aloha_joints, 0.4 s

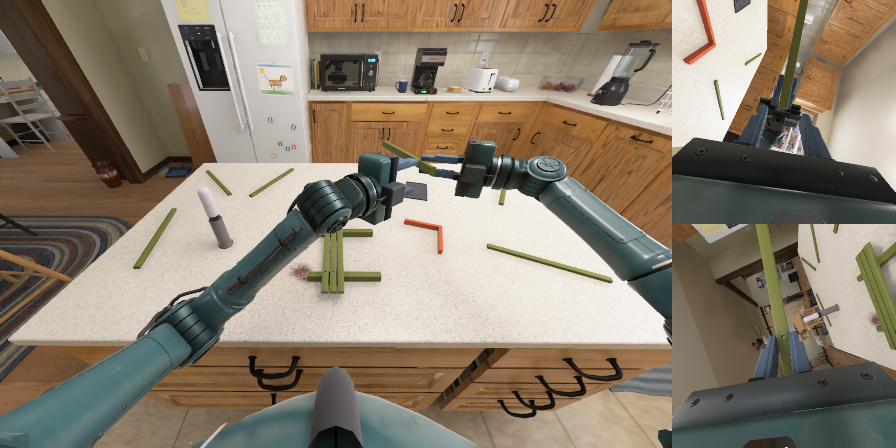R joints 55 52 -41 82 137 -49 -148, 599 -205 315, 44 90 -7, -16 0 -99, 17. L joints 48 5 -48 109 19 -51 -60, 512 -139 328, 66 -75 -11, 16 0 99, 45. Torso joints 350. Base. Head 0 39. Camera 115 0 530, 78 0 -63, 0 -100 0
[0.836, 0.081, -0.844, 1.896, 0.336, -0.888, -1.043, 0.41, 0.954, 0.900, -0.723, 1.428, 2.385, -0.862, -2.587, 0.15, 0.350, 0.000, 0.000, 0.000, 0.000, 0.678]

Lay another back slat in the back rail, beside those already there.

[0.889, 0.024, -0.861, 1.765, 0.356, -0.841, -1.060, 0.33, 0.953, 0.899, -0.721, 1.428, 2.387, -0.862, -2.590, 0.08, 0.350, 0.000, 0.000, 0.000, 0.000, 0.678]
